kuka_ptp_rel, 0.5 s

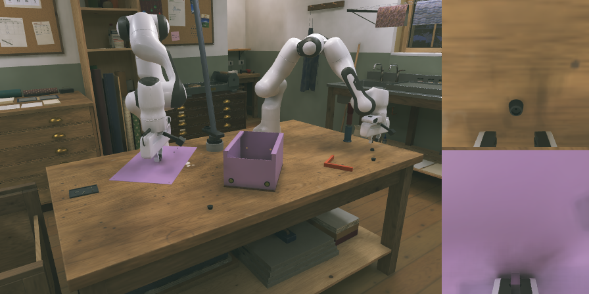R joints -4 -8 -15 149 -1 42 -66, 456 -493 196, -5 4 -100, 74 -67 -7, 8. L joints -21 32 -14 121 15 29 -47, 523 700 60, 0 0 -100, -1 -100 0, 36. Camera 1519 -845 592, -82 48 -32, 51 86 -3

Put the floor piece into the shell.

R: PTP_REL {A1 5.75, A2 -8.74, A3 8.68, A4 3.82, A5 1.36, A6 3.87, A7 14.62}
R: GRIP(0.0)
